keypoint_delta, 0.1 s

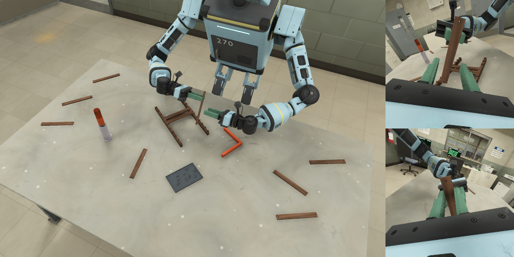R 40 910 963, 90 2 -43, -36 -50 -78, 20. L 76 954 917, -90 1 43, 38 50 78, 46. Base. Camera 1118, 0 76 65, 100 0 0

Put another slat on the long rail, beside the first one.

R490496504492511488509530519 L537495488501515498497520496 B500500500
